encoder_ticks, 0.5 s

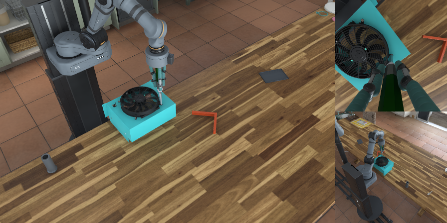R joints -33 12 24 98 -19 68 -1, 535 217 263, 1 -1 -100, -7 100 -1, 28. Torso joints 790. Base. Camera 1435 -365 1205, -57 39 -72, 60 80 -4
1669,2185,2326,3162,1832,2817,2040,28,790,0,0,2048

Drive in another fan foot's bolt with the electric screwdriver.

1671,2186,2327,3163,1832,2815,2038,1,790,0,0,2048
